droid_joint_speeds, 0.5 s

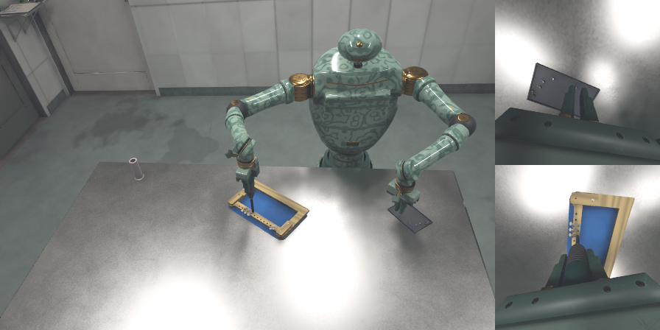R joints 100 64 -78 82 -135 122 85, 546 -452 174, 0 -1 -100, -94 33 -1, 35. L joints 98 27 -99 85 -121 93 164, 564 137 50, 1 1 -100, -71 -70 -1, 11. Torso joints 229. Base. Camera 1646 -252 1282, -74 -13 -66, -8 99 -11

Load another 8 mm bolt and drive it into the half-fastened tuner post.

[0.02, -0.02, 0.14, 0.00, -0.17, 0.25, -0.15, 0.77, -0.01, 0.01, 0.00, 0.01, 0.00, -0.01, 0.01, 0.90, 0.004, 0.000, 0.000, 0.000]
